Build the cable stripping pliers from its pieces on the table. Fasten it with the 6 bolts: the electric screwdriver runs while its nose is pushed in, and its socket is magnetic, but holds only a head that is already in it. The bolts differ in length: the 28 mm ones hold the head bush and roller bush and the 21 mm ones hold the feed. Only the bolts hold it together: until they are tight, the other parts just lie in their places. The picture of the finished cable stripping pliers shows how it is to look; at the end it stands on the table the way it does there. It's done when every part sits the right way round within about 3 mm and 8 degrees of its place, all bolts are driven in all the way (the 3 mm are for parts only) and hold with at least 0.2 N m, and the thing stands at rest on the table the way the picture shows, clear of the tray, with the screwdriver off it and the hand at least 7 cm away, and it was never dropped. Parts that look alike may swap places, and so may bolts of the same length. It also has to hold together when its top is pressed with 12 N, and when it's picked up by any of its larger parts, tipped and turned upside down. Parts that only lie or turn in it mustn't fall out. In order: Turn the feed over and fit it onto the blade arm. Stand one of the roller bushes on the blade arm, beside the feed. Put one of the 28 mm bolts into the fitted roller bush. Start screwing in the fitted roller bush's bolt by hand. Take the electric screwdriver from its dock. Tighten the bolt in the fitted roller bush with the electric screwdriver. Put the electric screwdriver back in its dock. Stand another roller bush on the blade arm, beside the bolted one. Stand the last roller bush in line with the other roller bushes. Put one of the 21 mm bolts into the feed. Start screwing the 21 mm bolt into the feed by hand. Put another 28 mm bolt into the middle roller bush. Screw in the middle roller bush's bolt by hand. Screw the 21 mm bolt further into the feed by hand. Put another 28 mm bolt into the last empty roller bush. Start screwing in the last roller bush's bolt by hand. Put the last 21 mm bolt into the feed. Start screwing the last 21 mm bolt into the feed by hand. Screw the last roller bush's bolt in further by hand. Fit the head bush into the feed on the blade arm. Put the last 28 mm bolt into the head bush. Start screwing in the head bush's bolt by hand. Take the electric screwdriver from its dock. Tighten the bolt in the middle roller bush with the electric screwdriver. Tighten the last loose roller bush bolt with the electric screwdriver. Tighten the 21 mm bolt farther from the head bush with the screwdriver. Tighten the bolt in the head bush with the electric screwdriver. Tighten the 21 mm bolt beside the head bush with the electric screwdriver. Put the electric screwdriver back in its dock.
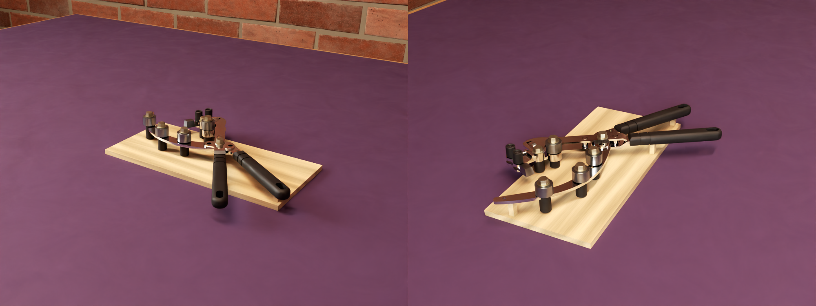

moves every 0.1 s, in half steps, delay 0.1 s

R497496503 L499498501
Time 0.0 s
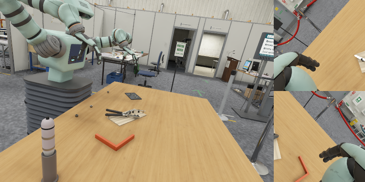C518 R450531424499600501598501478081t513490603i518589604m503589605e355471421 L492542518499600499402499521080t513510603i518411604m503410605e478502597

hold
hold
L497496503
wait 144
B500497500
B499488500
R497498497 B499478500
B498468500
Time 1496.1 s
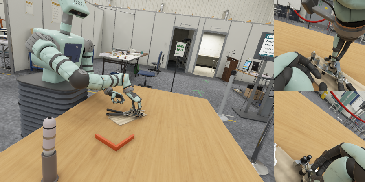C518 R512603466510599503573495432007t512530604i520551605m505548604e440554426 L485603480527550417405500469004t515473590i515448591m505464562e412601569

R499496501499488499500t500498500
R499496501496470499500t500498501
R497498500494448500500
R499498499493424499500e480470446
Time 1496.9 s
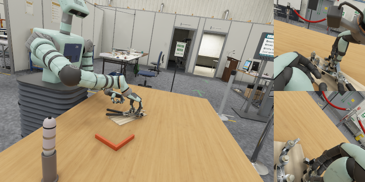C518 R513603466509600501599491510013t512527605i520552605m505552605e433545411 L485603480527550417405500469004t515473590i515448591m505464562e412601569

R497496500493410499500e514434494
R501494499494422497500
R504492496494430497500
R501494499493424499500
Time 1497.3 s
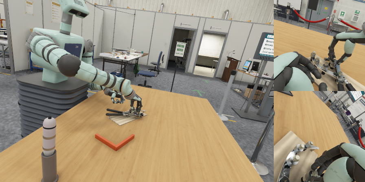C518 R513603465510599500573493568013t512527605i520552606m505552605e436537411 L485603480527550417405500469004t515473590i515448591m505464562e412601569

R499494501493414499500
R497496503493422499500
R497496503494440497500
R497496503496466499500
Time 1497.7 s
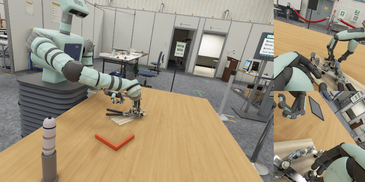C518 R514603466511599501523496597013t512527605i520552606m505552605e439544419 L485603480527550418405500469004t515473590i515448591m505464562e412601569

R497496503
hold
R497496500500500500500t501503500i500497500m500499501
Rt501505500i500495500m500495501
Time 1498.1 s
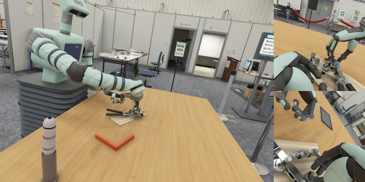C518 R514603466511599501513497599013t512527605i520552606m505552605e440545420 L485602480527550417405500469004t515473590i515448591m505464562e412601569

Rm500495500
Rt500505499i499496499m500497499
R499496501500502500500t500502499i500499499m500498499
R499498501501516501500
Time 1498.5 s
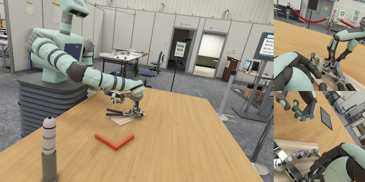C518 R514603466511599501513497599004t513531605i520547606m505548606e440545420 L485603480527550417405500469004t515473590i515448591m505464562e412601569

R499498501503536500500t500501500
R497496500506562500500
R497496500507582501500t500504499i499498500m500498499
R497496500510582501500e495444470
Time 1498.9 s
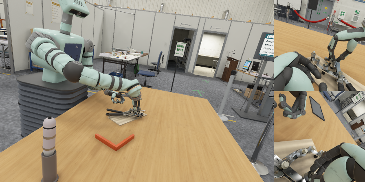C518 R514603466510599500548495588003t513531605i520547605m505547605e436540412 L485603480527550417405500469004t515473590i515448591m505464562e412601569

R497498503510572501500
R495498506509568503500t500503499m500498499e494502492
R495498506509578503500e480562495
R497500503510590501500m500498500
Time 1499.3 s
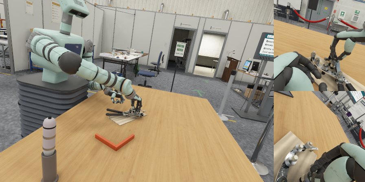C518 R513603466508600501588492548000t513534604i520546605m505547605e434539409 L486603480527550417405500469004t515473590i515448591m505464562e412601569

R499498501511596500500
R499498501508596500500
R500500503507596501500
R500500503509592503500
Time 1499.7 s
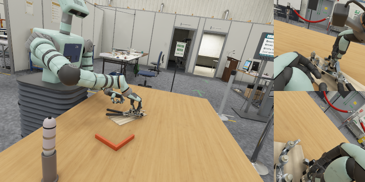C518 R512603465510599503597491477000t513535603i519546605m505545605e436550417 L485603480527550417405500469004t515473590i515448591m505464562e412601569

R497500503507574501500t500499500
R497500503504552501500m500501500e520514546
R497498500501530501500
R497498500499510501500
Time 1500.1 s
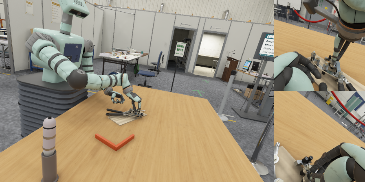C518 R512603466511599504575495434000t513534604i520546605m505545605e439554426 L485603480527550417405500469004t515473590i515448591m505464562e412601569

Rt500502500m500499500
hold
hold
hold
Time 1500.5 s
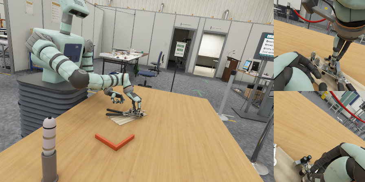C518 R512603466510599503573494432000t513534604i519546605m505545605e440554426 L485602480527550417405500469004t515473590i515448591m505464562e412601569

Rt500500499m500501500
Rt500499500i500501500
Rt500497500i500502500m500503500
Rt500497500i500503500m500503500
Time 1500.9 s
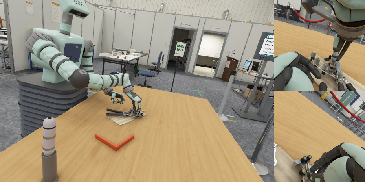C518 R512603466510599503573495432000t512534603i519546605m505546605e440554426 L485603480527550417405500469004t515473590i515448591m505464562e412601569

Rt500496500i500503500m500504500
Rt500496500i500504500m500504500
Ri500504500m500504500
Rt500497500
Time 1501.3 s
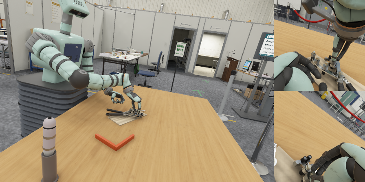C518 R512603466510599503573495432008t512530604i519550605m505550605e440554426 L485603480527550417405500469004t515473590i515448591m505464562e412601569

Rt500497501
hold
R497494500
R497488500
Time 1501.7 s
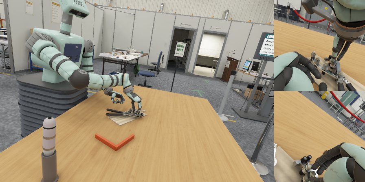C518 R512603466510599503573495432013t512526604i519552605m505552605e440554426 L485603480527550417405500469004t515473590i515448591m505464562e412601569

R497480500
R499476501
R500482500
R499488499
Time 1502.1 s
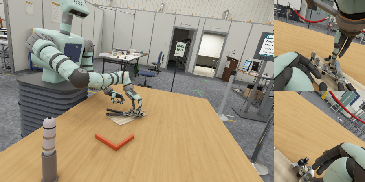C518 R512599466510599503573495432013t512526604i519552605m505552605e440553426 L485603480527550417405500469004t515473590i515448591m505464562e412601569

hold
hold
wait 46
R499496501500494500500
R499496501497476500500
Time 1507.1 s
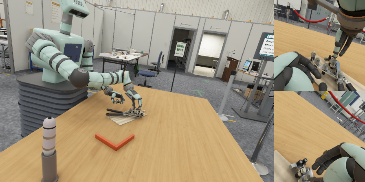C518 R512599465510599503573495432013t512526604i519552605m505552605e440553425 L485603480527550417405500469004t515473590i515448591m505464562e412601569

R497498500493454499500
R497498500493430499500
R497498500493414499500e474470443
R497498500491410497500
